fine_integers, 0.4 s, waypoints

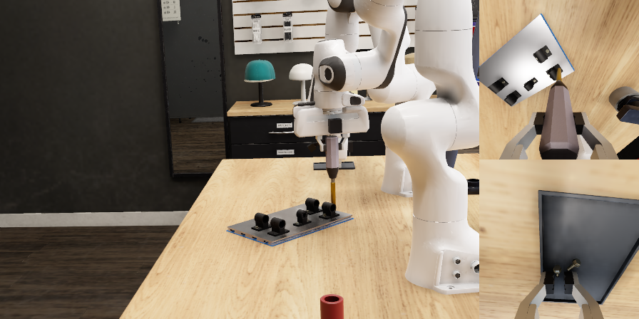R 260 -664 16, 0 1 -100, 11 -99 -1, 12. L 281 -62 208, 0 -1 -100, -97 -24 1, 33. Camera 285 1829 600, 13 -97 -22, -99 -12 -5
25963,-66360,1608,-31303,-1748,-47,1173,28144,-6220,20752,24647,-19292,105,3269

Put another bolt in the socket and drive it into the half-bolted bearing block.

25961,-66281,1628,-31306,-1783,-50,1173,28136,-6188,20692,24652,-19290,107,2270
